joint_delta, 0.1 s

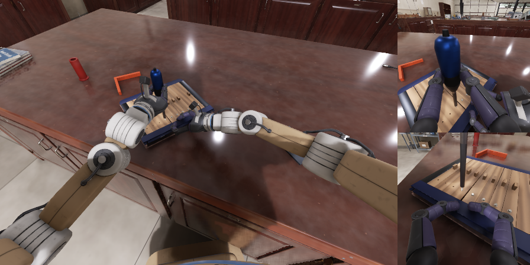R joints 53 14 -65 59 -21 2 135, 583 13 33, 51 76 -40, 83 -56 0, 14, tips 0 -16 130, 0 15 131. L joints 34 6 -44 95 12 -41 113, 602 28 178, 91 -37 -20, -37 -93 5, 14, tips 0 -9 150, 0 -39 157. Torso joints 429. Base. Head -8 50. Camera 105 -11 534, 63 -9 -77, -14 -99 0

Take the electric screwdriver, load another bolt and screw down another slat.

R500500500500500500500501t500500501i500500500 L499500499500501501498486t503451459i497567481 B500500500 E500500
